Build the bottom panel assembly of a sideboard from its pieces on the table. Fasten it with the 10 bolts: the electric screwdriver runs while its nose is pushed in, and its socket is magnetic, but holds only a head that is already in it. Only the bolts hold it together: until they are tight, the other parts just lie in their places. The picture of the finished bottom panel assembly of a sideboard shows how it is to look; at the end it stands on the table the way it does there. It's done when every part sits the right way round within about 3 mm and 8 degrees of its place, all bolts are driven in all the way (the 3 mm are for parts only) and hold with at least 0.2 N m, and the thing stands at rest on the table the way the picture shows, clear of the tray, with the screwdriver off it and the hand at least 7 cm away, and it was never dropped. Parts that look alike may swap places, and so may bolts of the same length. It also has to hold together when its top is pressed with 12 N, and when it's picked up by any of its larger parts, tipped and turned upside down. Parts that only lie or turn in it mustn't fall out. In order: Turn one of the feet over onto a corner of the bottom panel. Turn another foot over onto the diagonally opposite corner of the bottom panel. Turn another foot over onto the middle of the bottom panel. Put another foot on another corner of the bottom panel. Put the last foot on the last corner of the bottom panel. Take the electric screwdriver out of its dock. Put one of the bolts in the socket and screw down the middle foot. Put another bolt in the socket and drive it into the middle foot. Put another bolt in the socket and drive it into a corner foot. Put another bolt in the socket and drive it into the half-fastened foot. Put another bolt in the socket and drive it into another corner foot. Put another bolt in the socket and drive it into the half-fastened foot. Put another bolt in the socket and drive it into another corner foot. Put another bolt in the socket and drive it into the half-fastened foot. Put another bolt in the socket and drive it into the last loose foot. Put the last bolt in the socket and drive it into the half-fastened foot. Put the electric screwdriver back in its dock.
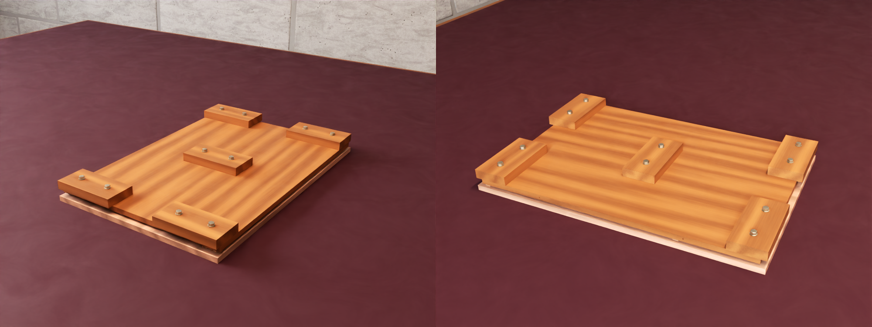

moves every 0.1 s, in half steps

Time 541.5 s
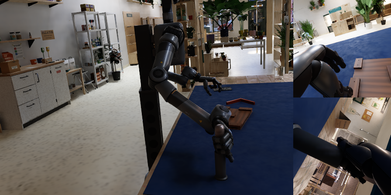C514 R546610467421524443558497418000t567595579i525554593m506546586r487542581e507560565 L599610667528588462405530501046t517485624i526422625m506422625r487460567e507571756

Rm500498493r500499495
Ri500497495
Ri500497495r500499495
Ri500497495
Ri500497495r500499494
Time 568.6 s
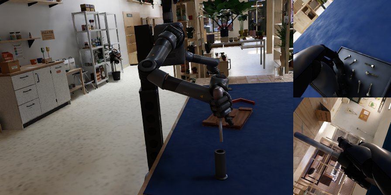C514 R546577468422524443559497419000t565596579i524539583m506533574r488529569e497548563 L650641803500600501418499558000t517463607i525444609m506456575r487460566e562556784

hold
hold
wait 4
Li500501500
L499502503t500495500i499505500
hold
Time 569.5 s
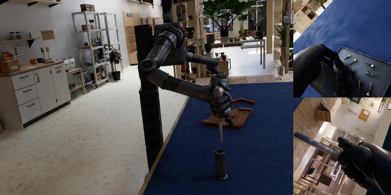C514 R546577468422524443559497419000t565596579i524539583m506533574r488529569e497548563 L650641803500600501418499558000t517461607i525447609m506456575r487460566e562556784

Li499505500
Lt500500499i500501499
Lt501498498i500503497m500500498r500500498
Lm500500497r500500497
L500502500t501497499i500503498
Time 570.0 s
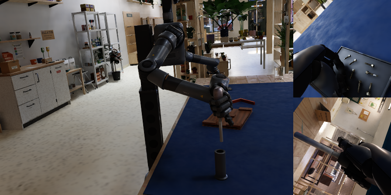C514 R546577468422524443559497419000t565596579i524539583m506533574r488529569e497548563 L650642803500600501418499558000t517460607i524448608m506456573r487460564e562556784

Lm500500497r500500497
Lm500500497
Lm500500497r500499498
Lr500499498
Lm500500498e496516489
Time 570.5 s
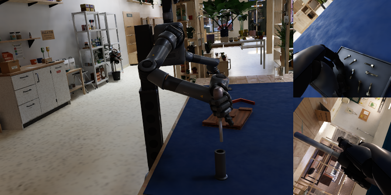C514 R546577468422524443559497419000t565596579i524539583m506533574r488529569e497548563 L650642803500600501418499558000t517459607i524448608m506456569r487459561e562556784

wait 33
Li500504498
hold
hold
hold
hold
hold
hold
hold
hold
hold
hold
hold
hold
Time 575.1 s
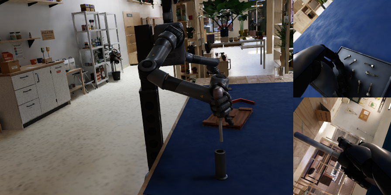C514 R546577468422524443559497419000t566596579i524539583m506533574r488529569e496549563 L650642803500600501418499558000t517460607i524448609m506456568r487459560e561558782

hold
hold
hold
hold
hold
hold
hold
hold
hold
hold
hold
hold
hold
hold
hold
hold
hold
hold
hold
hold
hold
hold
hold
hold
Lt502497499
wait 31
R507498506500498500500
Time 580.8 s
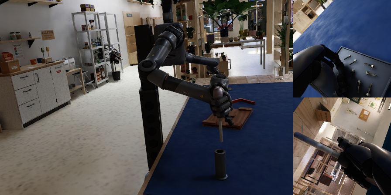C514 R546577468422524442559497419000t566596579i524539583m506533574r488529569e496549563 L650642803500600501418499558000t517460607i524448609m506456568r487459560e561558782

R514496514500494500500 L500500500
R532492526502488499500 L500494500
R552488540502480499500 L500484500499500498500
R569486553500474500500 L499474492499504496500
R577488562500470500500e494492500 L498468479495506493500
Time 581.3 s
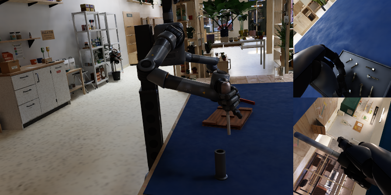C514 R560574478433523430572497430000t566596579i524539583m506533574r488529569e495548564 L650637801502600500420501559000t517460607i524448609m506456568r487459560e559557784

R581488567503468501500 L496466463494510490500
R580488570503468501500 L493466447491516486500
R580486570502468499500 L493470430487520482500
R580484568502468499500e505490490 L496474422485524478500
R576482565501468502500 L497478420484526476500
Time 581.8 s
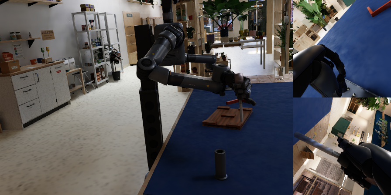C514 R582571496456523413589499455000t566596579i524539583m506533574r488529568e495546563 L649629784517598489432520571000t517460607i524448609m506456568r487459560e549558785

R572480565501468502500 L495480419483526477500
R571482569502468499500 L494482417483524477500e484520485
R569484574502468499500 L495480414483524477500
R567486579503470501500e516490485 L496480412483526477500
R564486583503470501500 L498478415484526476500
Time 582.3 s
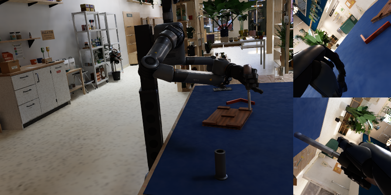C514 R601567515482523404598500482000t566596579i524539583m506533574r488529568e498544559 L649623760533589469458543579000t517460607i524448609m506456568r487459560e544564780

R564484583503468501500 L499478415484526476500
R561484582503468501500e523494483 L499478413483526479500
R559484580503470501500 L499476413483526479500
R554486580503470501500 L499472415484526476500
R556488584502470499500e532496483 L501474414484526476500
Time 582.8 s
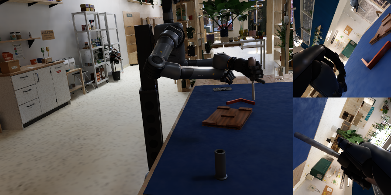C514 R617563538510524403599502510000t566596579i524539583m506533574r488529568e504543555 L649616736542575449488560579000t517460607i524448609m506456568r487459560e546571773

R559488587500470500500m500501492 L499480415483526477500
R560488584503470501500 L497482413483526477500t501498499
R556492579503468501500 L495482414484526476500e525516471
R550492580503468501500r500502493 L497478413484526476500
R545488584503470501500 L499478415485524478500
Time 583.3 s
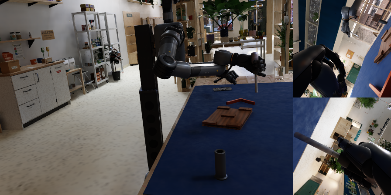C514 R633561560536524410593502538000t566596579i524539583m506532573r488529568e516544551 L649610713542556429521570568000t517460607i524448609m506456568r487459560e553576764

R542486593503472501500e551506489 L501480414483524479500
R540484598503472501500i500499494 L504478415483526477500
R536484600503472501500 L504476415484526476500
R531488597503472503500r500502493 L499474413484526476500
R530490596503472503500 L498474411485526478500
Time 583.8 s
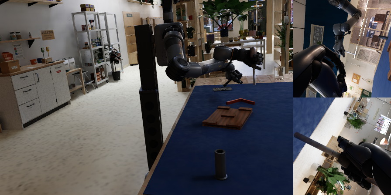C514 R643557587557526422580503560000t566596579i524539582m506532573r488528567e530548551 L649603689534536413551571549000t517460607i524448609m506456568r487459560e565579753

R532490595503474501500i500499494 L500476410485526478500e556496455
R533492599503474501500 L500478410484524476500
R532496601501472502500 L499480413484524476500
R530494600501472502500i500499494 L496478412484526476500
R530490596503472501500 L496474412487526477500e565474445
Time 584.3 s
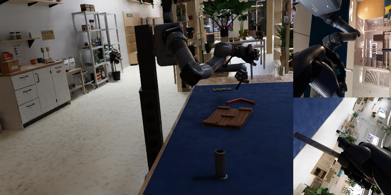C514 R652556614574526438564504577000t566596579i524538582m506532573r488528567e547556556 L649597664518517403575562524000t517460607i524448609m506456568r487459560e580577738

R531486593503472503500 L501476412487524477500e572460453
R533488592503474503500m500502492 L505482419488522479500e581446450
R532492584503476501500 L504488437489518483500
R527496575503480501500 L502488454493514488500
R516502558503484501500i500499494r500502493 L498492473495508493500
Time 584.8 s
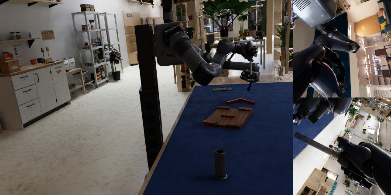C514 R660554637585527454547504588000t566596579i524538582m506532573r488528567e563559564 L650592647502505400586550504000t517460607i524448609m506456568r487459560e597566725

R507508540501488502500
R504516522 L500498500
R501518508m500502492 L500498500502500499500
R500514500503498501500i500499494 L500500500
R499508498
